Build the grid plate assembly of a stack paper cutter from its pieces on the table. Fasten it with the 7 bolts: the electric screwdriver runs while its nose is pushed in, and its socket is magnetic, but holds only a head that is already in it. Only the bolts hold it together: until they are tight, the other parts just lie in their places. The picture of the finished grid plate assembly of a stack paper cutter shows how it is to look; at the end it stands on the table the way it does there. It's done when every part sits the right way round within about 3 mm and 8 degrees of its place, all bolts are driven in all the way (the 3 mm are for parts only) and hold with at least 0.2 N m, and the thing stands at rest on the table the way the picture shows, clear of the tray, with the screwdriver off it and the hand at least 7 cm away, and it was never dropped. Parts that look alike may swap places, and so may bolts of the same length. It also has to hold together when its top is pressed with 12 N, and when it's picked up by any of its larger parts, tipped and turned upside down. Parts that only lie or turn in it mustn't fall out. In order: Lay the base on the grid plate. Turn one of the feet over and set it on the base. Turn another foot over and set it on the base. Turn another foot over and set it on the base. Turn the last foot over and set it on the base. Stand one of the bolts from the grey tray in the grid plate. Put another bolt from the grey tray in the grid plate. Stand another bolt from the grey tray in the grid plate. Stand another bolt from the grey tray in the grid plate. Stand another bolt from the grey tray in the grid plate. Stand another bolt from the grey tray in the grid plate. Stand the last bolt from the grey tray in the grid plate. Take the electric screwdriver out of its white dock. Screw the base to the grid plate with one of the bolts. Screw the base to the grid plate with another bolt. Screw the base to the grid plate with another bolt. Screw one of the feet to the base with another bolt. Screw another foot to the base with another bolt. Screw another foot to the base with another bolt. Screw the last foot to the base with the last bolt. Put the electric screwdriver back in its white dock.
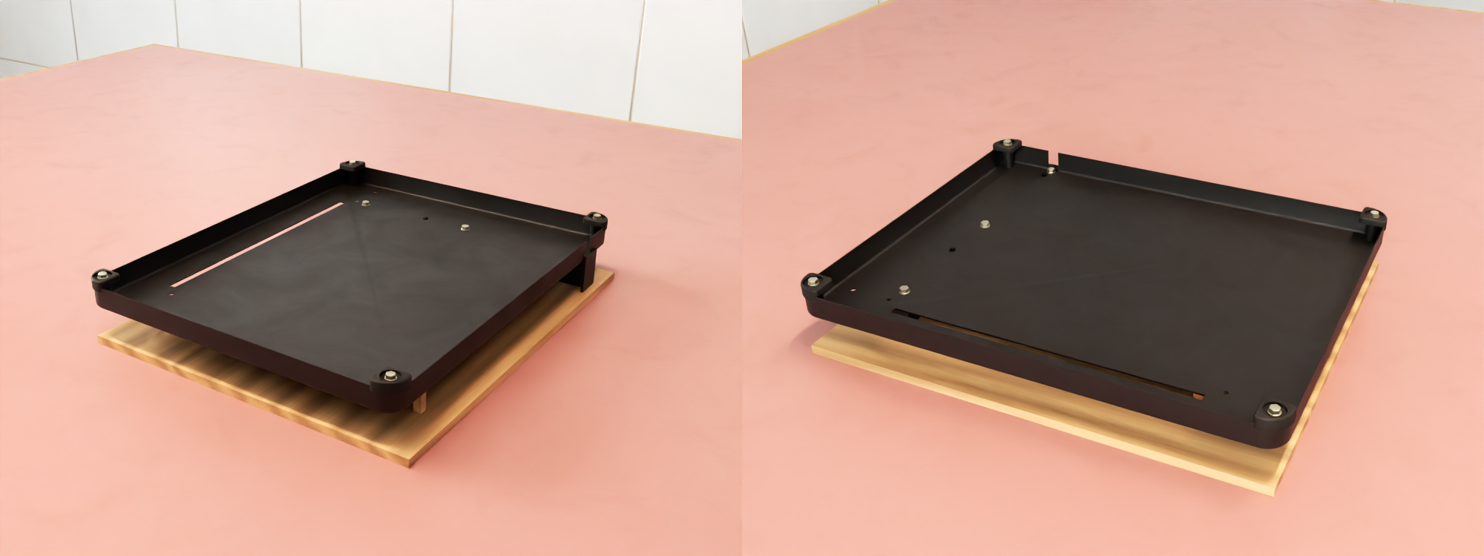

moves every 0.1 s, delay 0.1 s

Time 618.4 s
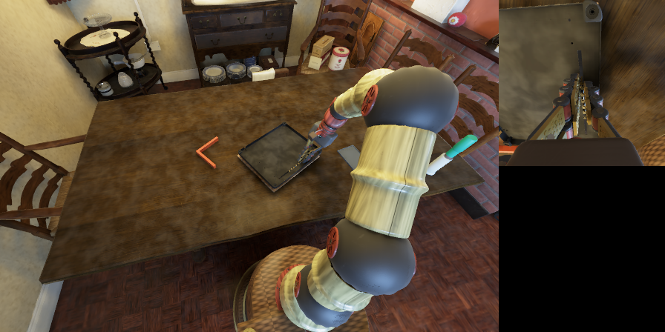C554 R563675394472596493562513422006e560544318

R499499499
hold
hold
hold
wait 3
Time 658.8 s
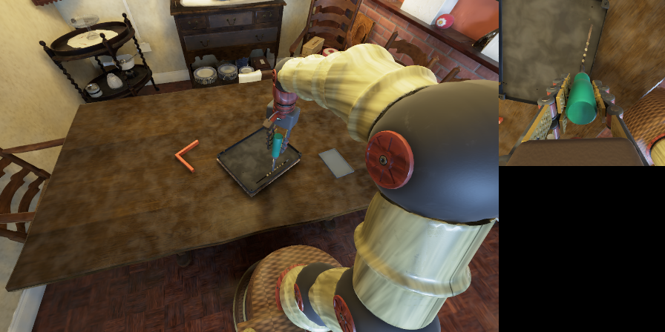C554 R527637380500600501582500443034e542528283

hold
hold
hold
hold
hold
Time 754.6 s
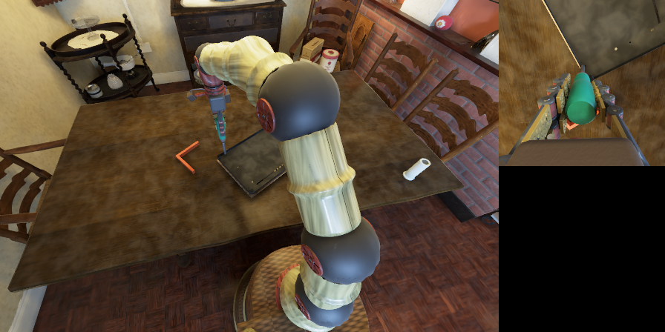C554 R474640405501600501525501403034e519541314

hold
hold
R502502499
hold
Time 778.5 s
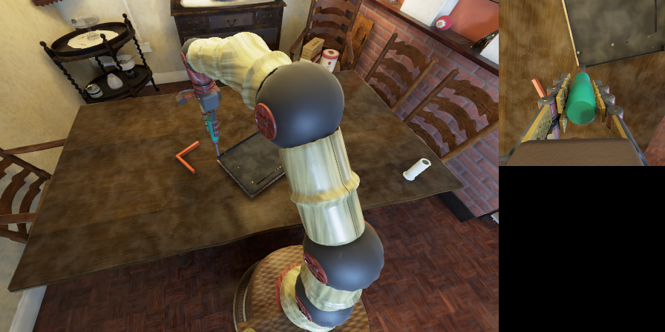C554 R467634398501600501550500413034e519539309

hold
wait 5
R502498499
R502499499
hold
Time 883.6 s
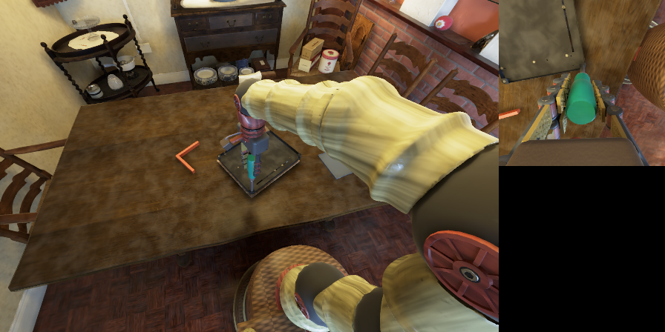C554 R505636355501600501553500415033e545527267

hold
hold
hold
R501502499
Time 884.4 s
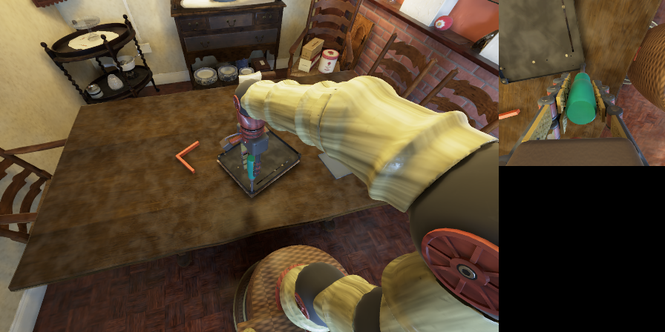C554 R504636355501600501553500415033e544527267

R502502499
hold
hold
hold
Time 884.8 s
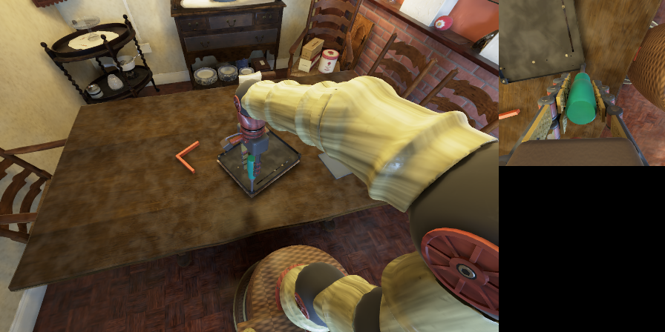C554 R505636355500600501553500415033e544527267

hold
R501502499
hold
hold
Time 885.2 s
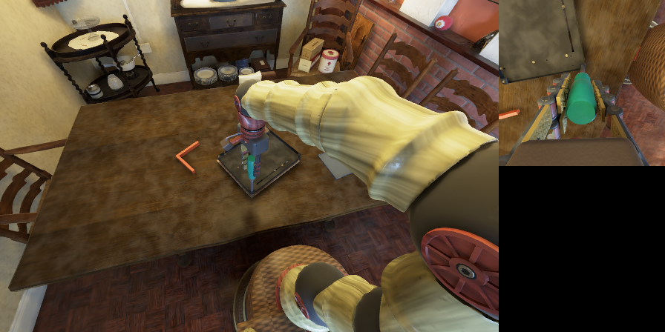C554 R505636355501600501553500415033e544527267

hold
hold
hold
hold
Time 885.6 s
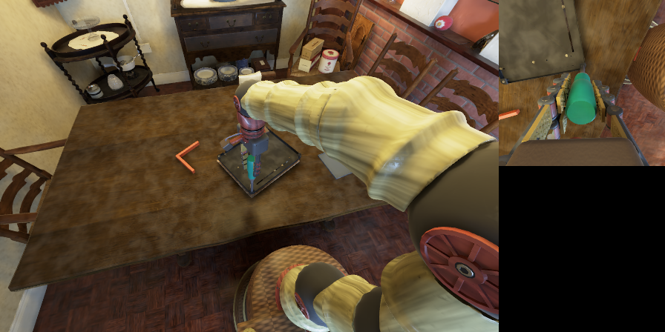C554 R505636355501600500553500415033e544527267

R501502499
hold
hold
hold
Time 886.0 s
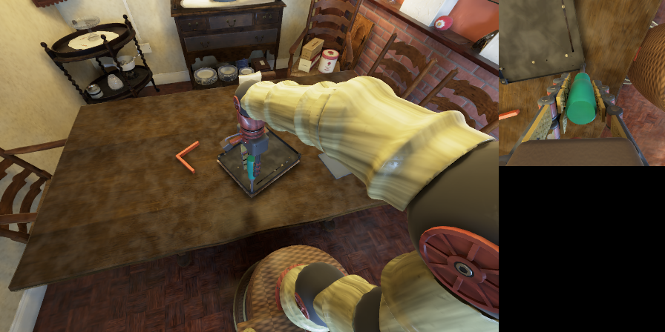C553 R504637355501600500553500415033e544527267

hold
hold
R502502499
hold
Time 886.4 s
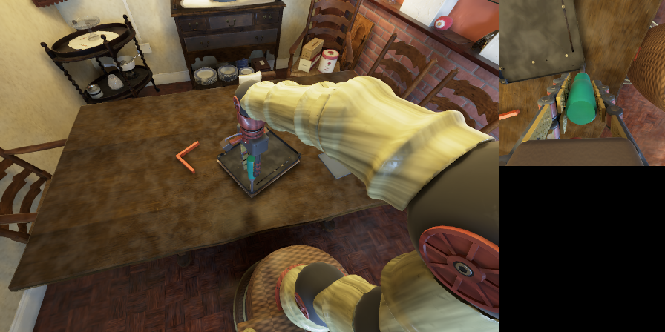C554 R504637355501600500553500415033e544527267

hold
hold
hold
R501502499
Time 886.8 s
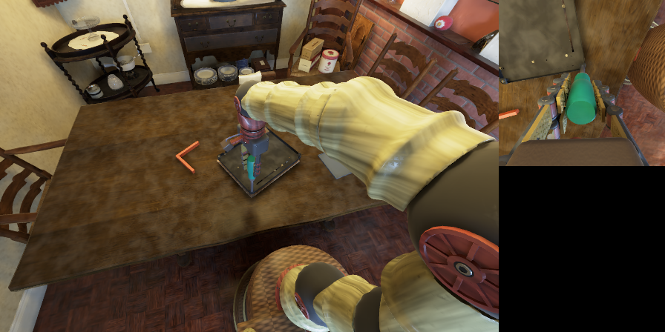C553 R505637355500600500553500415033e544527267

hold
hold
hold
hold
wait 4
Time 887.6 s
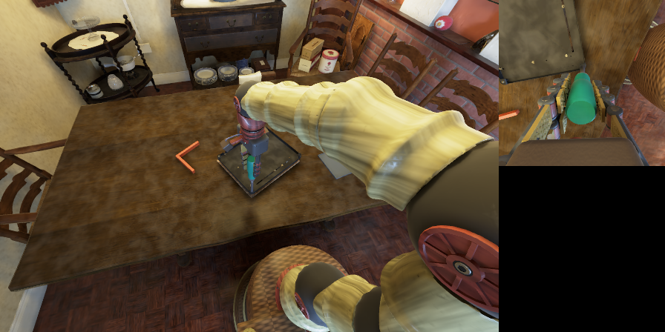C553 R505637355501600500553500415033e544527267

hold
R501493499
R502472500
R502461501
R502469500
R501488499
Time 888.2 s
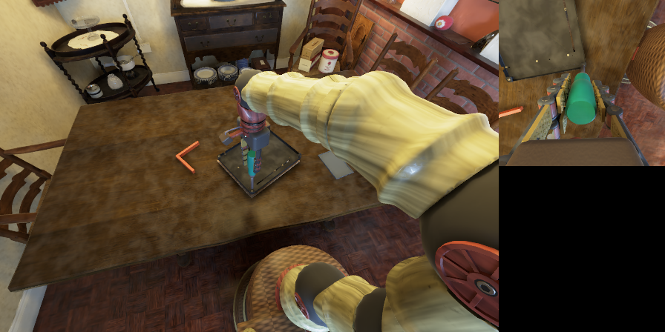C554 R505629355500600501553501415033e546526264

hold
R501498500
hold
hold
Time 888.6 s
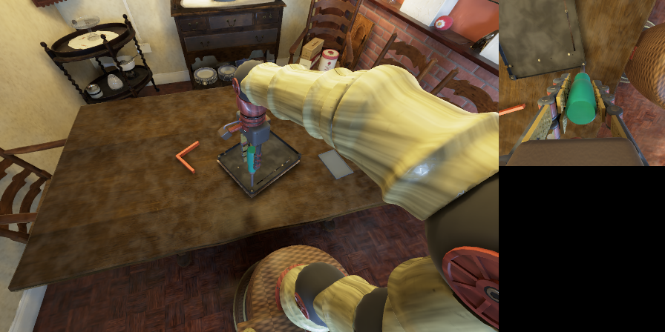C554 R505626355501600501553500415033e546526264

hold
hold
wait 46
R503497501
R508497505500499500500
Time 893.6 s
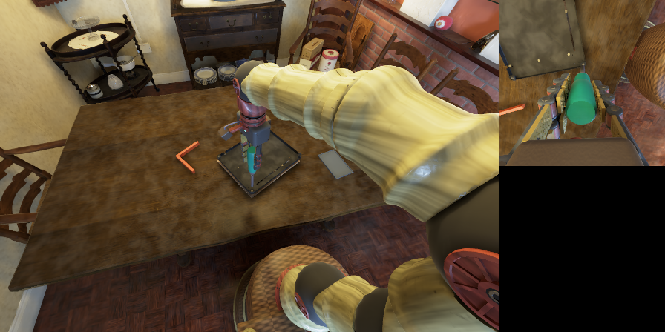C554 R505626355501600501553500415033e546526264

R515497511500497500500
R523498520500495500500
R530499528500494500500
R535499533501493500500
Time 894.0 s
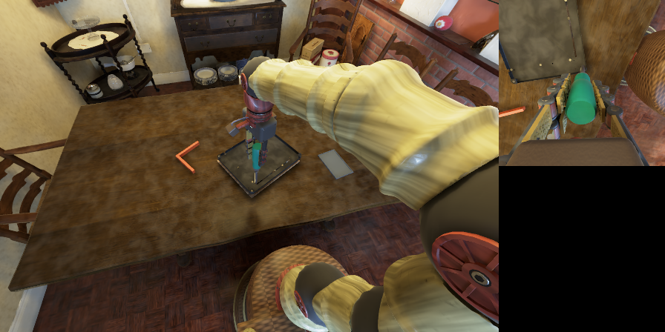C554 R510626360500600500556500417033e545526266

R537498534501493500500
R536497534501492499500
R535499533501491499500
R535502534501490499500
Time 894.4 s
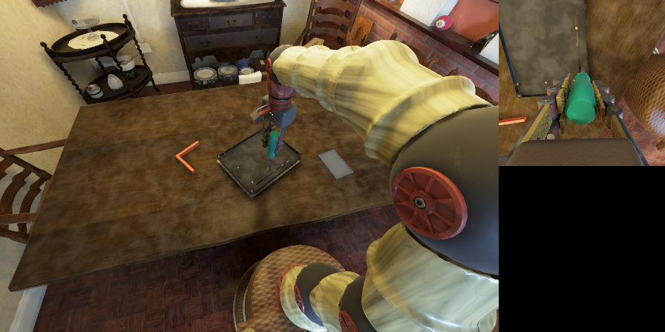C554 R522626372499600500563500422033e543526275

R533505533501491500500
R530510529501492500500
R523513522501493499500
R515512513501495499500
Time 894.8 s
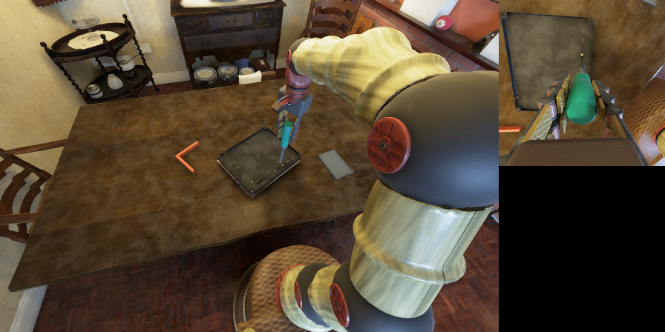C554 R537629387499600500573501432033e544528287

R507507507
R502503501
hold
R500498499
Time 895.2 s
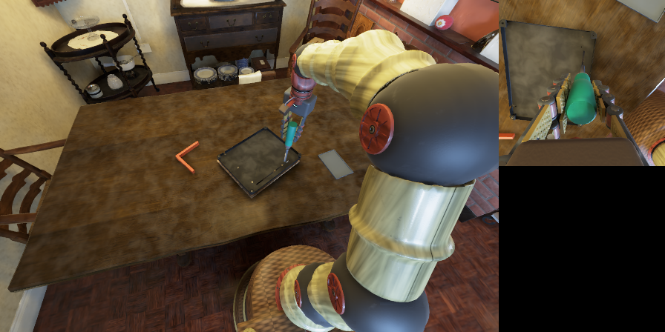C554 R541634391500600501576500435033e544529291

hold
hold
hold
hold
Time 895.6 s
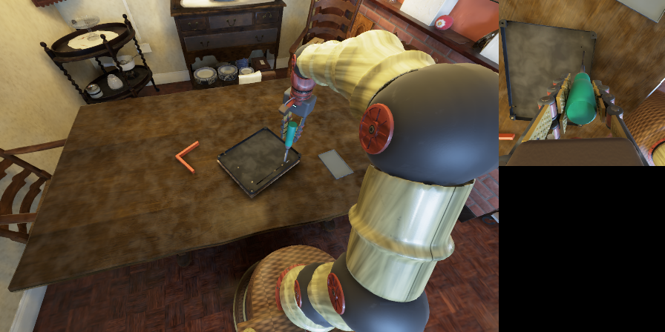C554 R541634391500600501576500435033e544529291

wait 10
R500499499500499500500
R498504498
R496511497500498500500
R496513496500498500500
R498507497
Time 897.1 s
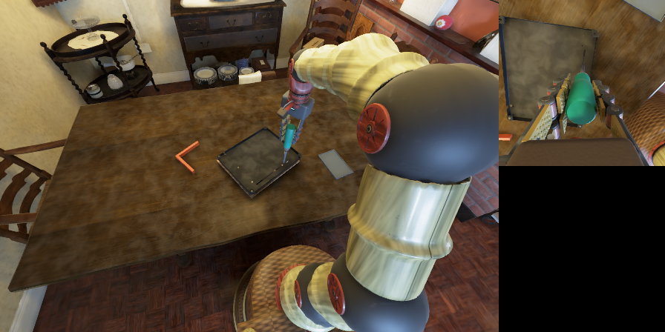C554 R540637390500600500577500437033e544530292

hold
hold
hold
hold
hold
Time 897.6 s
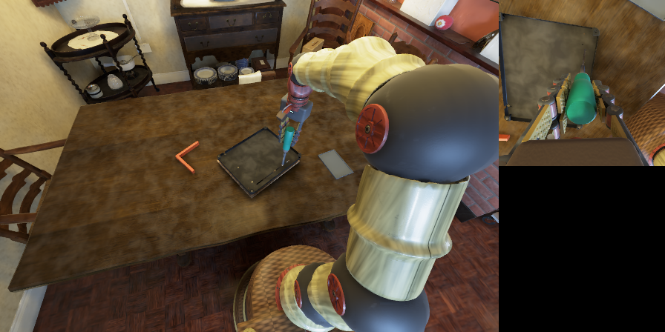C554 R539639390500600501578500437033e544530292

hold
hold
R500498499
R500502499
R500505499
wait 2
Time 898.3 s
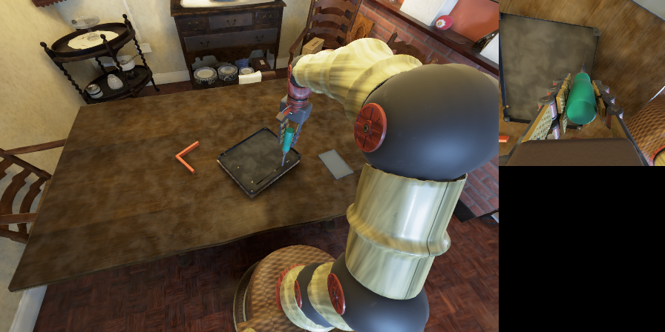C554 R539640390500600501578500437033e544530293

hold
R501498499
hold
hold
hold
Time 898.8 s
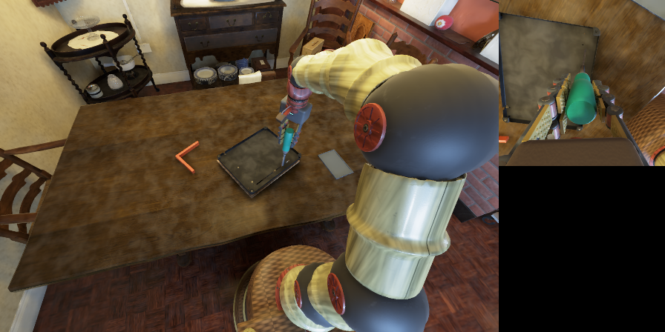C554 R539641390500600501578500437033e544530293

hold
hold
R500496499
R501495499
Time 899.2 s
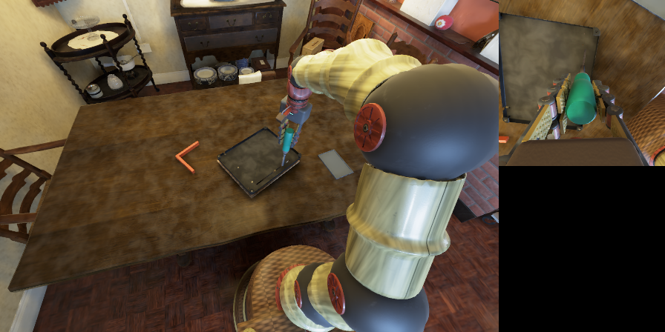C554 R539641390500600501578500437033e544530293

R501493499
R501491499
R501487499
R501483500
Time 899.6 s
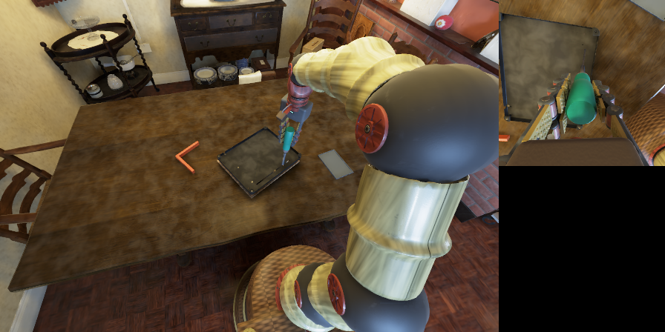C554 R539639390500600501578500437033e544530292

R499479505
R497477512
R492478525500499500500
R488482536
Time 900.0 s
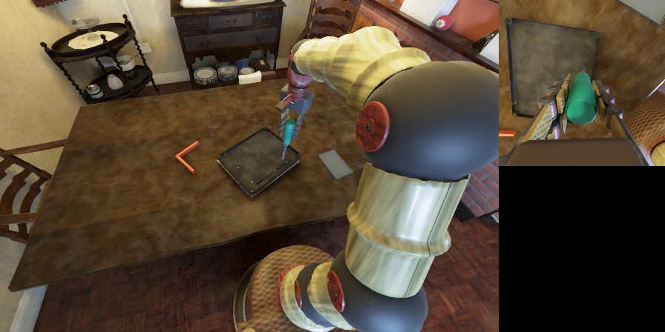C554 R538631394500600500578500437033e544529292

R485489544
R485496549
R486499551
R487499552
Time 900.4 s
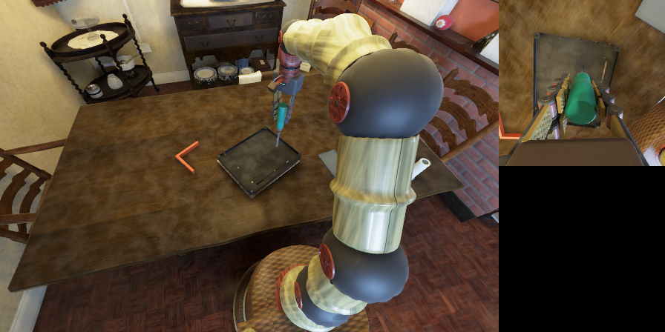C554 R532628412500600499578499438033e542534307

R487498552
R486496552
R486496549
R486495544
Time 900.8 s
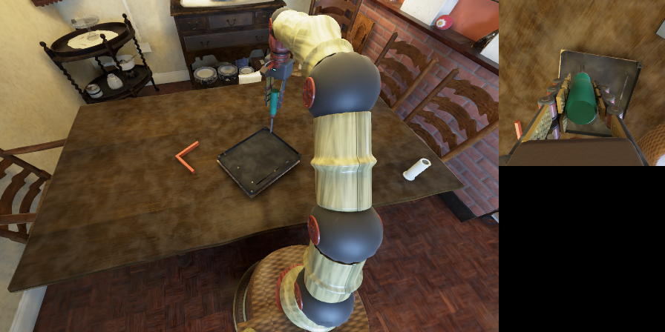C554 R526628433500600500578499438033e538544327

R490497532
R495498520
R499498509
hold
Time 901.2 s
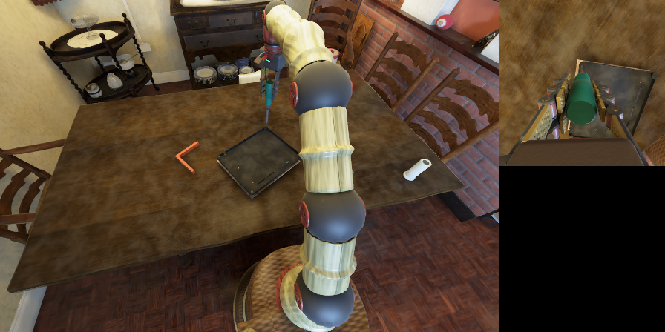C554 R523628445500600500578500438033e536554339

hold
hold
R500498499500501500500
hold
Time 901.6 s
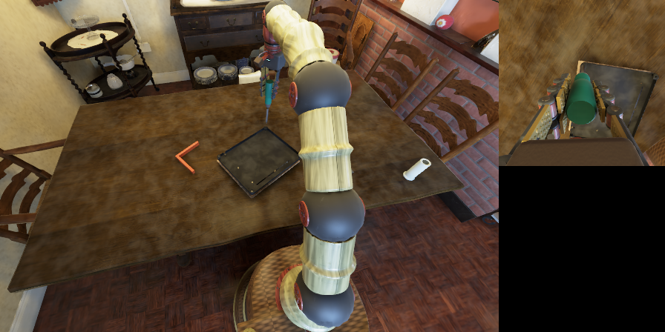C554 R523627446500600501578500438033e536555340

hold
hold
hold
hold
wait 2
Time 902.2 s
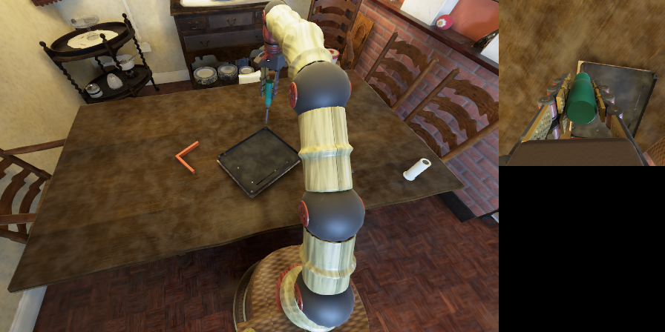C554 R522628446500600501578500437033e536555340

hold
hold
hold
hold
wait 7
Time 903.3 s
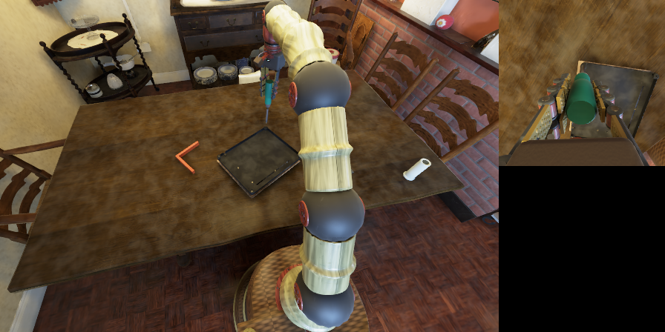C554 R522628446500600501578500437033e536555340

hold
hold
hold
hold
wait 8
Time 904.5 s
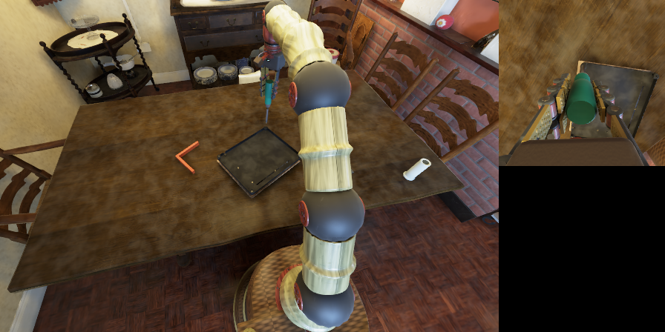C554 R522628446500600501578500437033e536555340

hold
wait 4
R501498498
R500503497
R500510496
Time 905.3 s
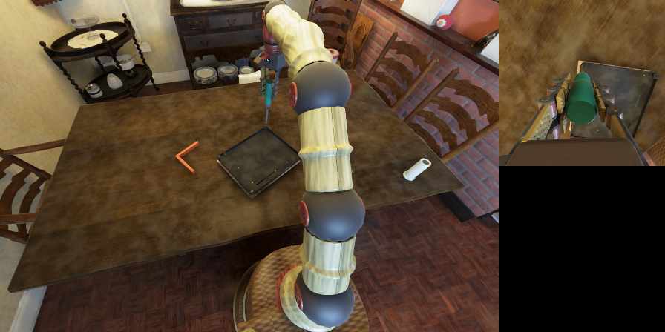C554 R522628446500600501578500437033e536555340

R499512495
R500507496
hold
hold
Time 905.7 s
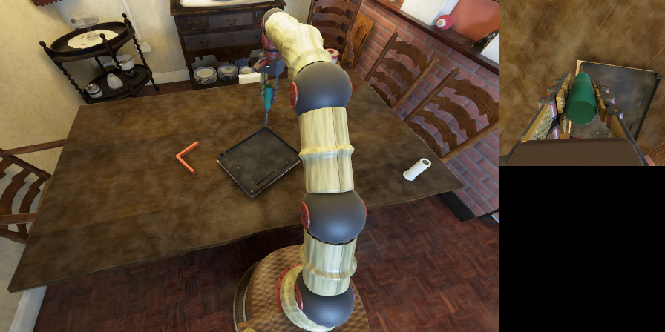C554 R522632445500600501578500437033e535554339

hold
hold
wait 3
R500498499
R500501499
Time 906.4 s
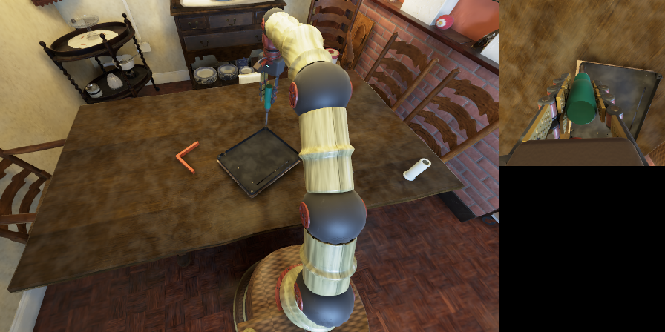C554 R522632445500600501578500437033e535554339

R500504499
R501504498
hold
hold
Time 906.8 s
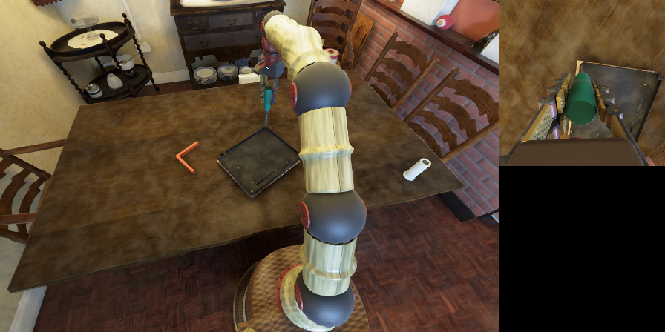C554 R522634445500600501578500437033e535555339

hold
hold
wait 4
R500499499
R500500499
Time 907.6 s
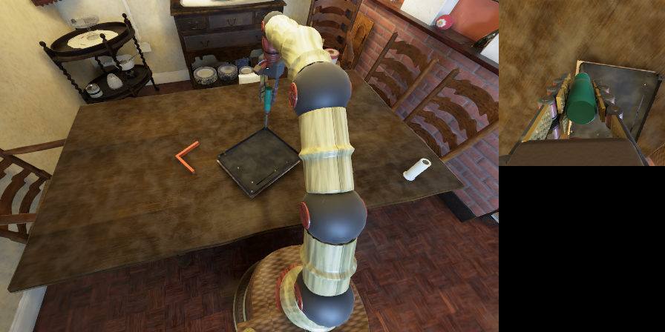C554 R522634445500600501578500437033e535554339

hold
hold
hold
hold
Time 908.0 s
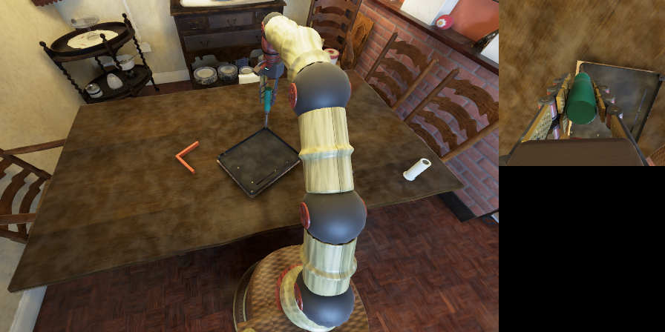C554 R522635445500600501578500437033e535555339

hold
hold
hold
hold
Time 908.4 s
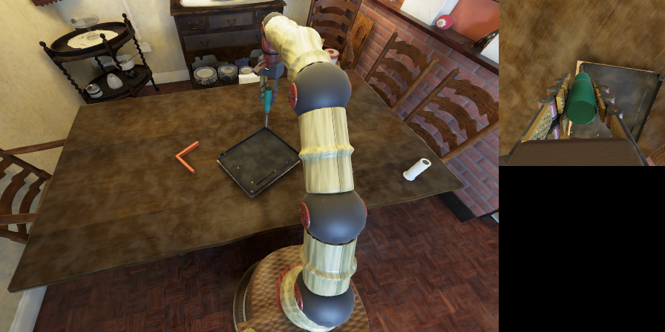C554 R522635445500600501578500437033e535555339

hold
hold
R501498499
R501499499
R501500499
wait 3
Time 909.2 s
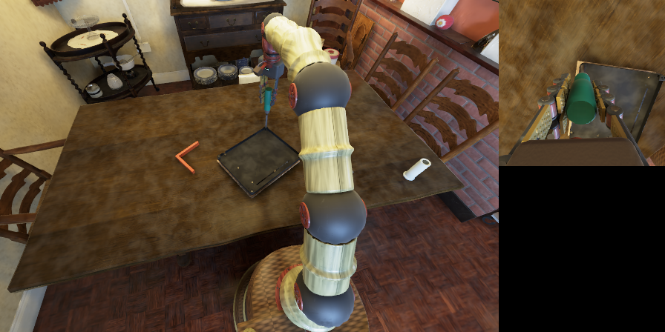C554 R522635445500600501578500437033e535555340

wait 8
R500500499
hold
R500501499
hold
hold
hold
R501501499
hold
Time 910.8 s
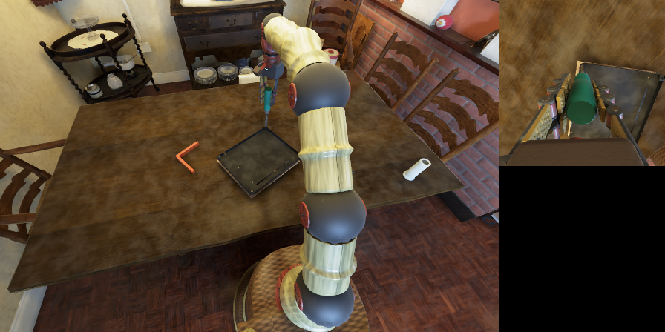C554 R522635445501600501578500437033e535555340

hold
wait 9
R500502499
hold
hold
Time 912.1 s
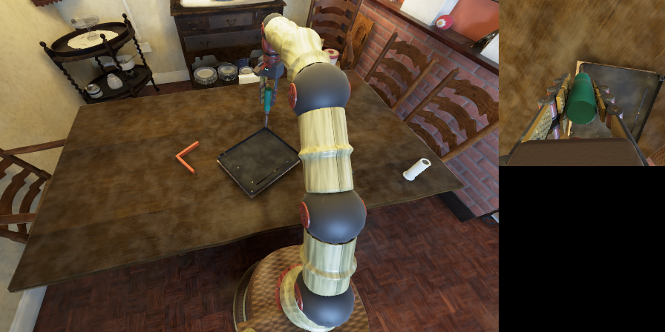C554 R522636445500600501578500437033e535555340

R501502499
R501503499
hold
hold
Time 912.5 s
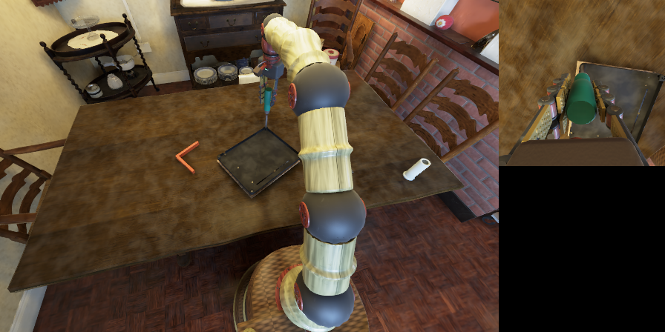C554 R522636445500600500578500437033e535555340

R500503499
hold
hold
R501503499
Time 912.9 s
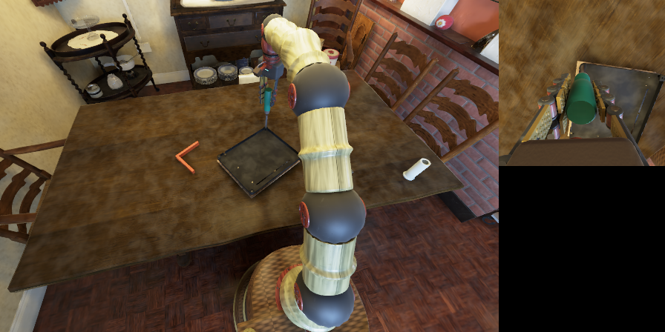C554 R522636445501600500578500437033e535555341

hold
hold
R500503499
hold
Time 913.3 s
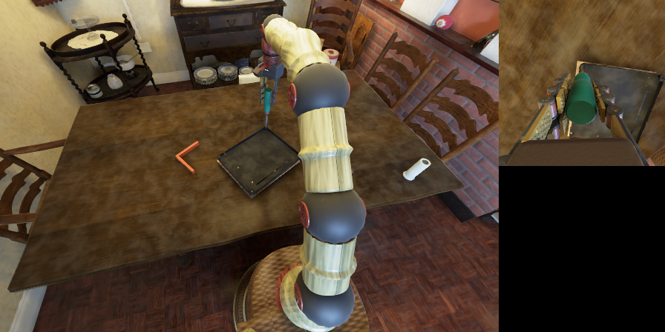C554 R522636445500600500578500437033e535555341

hold
R501503499
hold
hold
